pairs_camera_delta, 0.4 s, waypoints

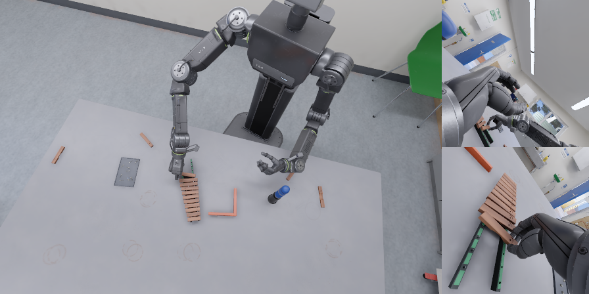R -204 128 1138, -14 40 90, -13 90 -42, 9, tips 14 30 103, 20 52 105, 5 52 104, -9 36 47, -18 35 43. L 171 48 961, -79 -58 -20, 38 -72 59, 32, tips 13 -17 105, 20 -61 105, 5 -61 106, -9 -34 55, -18 -33 50. Base. Camera 1137, 5 -40 -92

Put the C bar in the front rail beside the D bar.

R: position x=+9 y=+2 z=+1 grip=-9 thumb thumb_x=+1 thumb_y=+11 thumb_z=-4 index index_x=-1 index_y=-5 index_z=-1 middle middle_x=+0 middle_y=-5 middle_z=-2 ring ring_x=+0 ring_y=-1 ring_z=+0 little little_x=+0 little_y=-1 little_z=+1 | L: position x=+0 y=+0 z=+0 grip=+1 thumb thumb_x=+0 thumb_y=+0 thumb_z=+0 index index_x=+0 index_y=+0 index_z=+0 middle middle_x=+0 middle_y=+0 middle_z=+0 ring ring_x=+0 ring_y=+0 ring_z=+0 little little_x=+0 little_y=+0 little_z=+0 | base forward=+0 left=+0 turn_left=+0.0
